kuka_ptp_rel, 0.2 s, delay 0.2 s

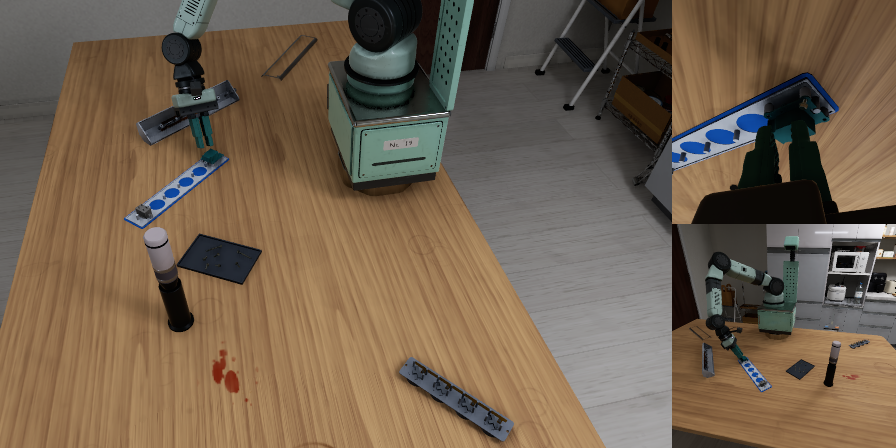R joints 49 64 31 102 -10 37 48, 408 -132 51, -8 47 -88, -94 -34 -9, 13. Camera 345 1025 859, -17 -70 -70, -98 22 2

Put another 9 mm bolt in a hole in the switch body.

PTP_REL {A1 -1.86, A2 -1.05, A3 1.09, A4 1.59, A5 -2.32, A6 -2.89, A7 -2.60}
GRIP(13.2)
